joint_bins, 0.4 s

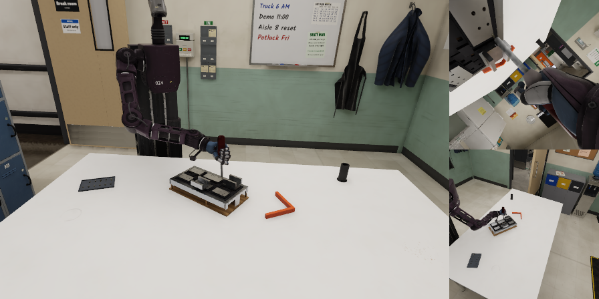R joints 41 11 -77 76 -40 -28 -10, 586 108 178, 100 -4 -9, 2 97 -24, 0, tips 31 52 87, 16 28 63, 5 28 64, -7 23 61, -18 23 61. Torso joints 775. Base. Camera 1461 -366 671, -81 43 -41, 46 89 2

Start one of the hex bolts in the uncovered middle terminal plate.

156 118 101 120 192 110 96 0 128 128 128 129 128 128 128 128 128 128 128 128 128 128 128 128 128 128 128
